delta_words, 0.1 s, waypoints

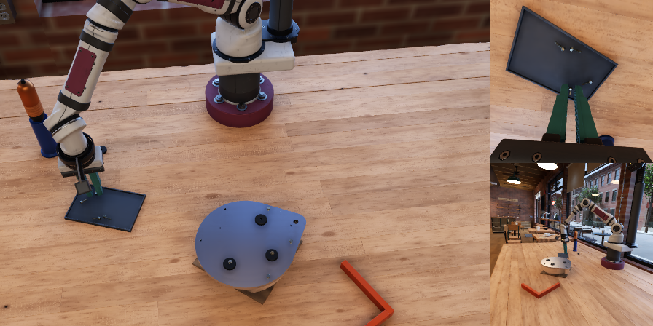R -323 929 698, -3 99 14, -98 0 -20, 10. Camera 954, 0 77 64, 100 0 0

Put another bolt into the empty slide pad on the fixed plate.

R right 1 down 4 ccw 1 open 1
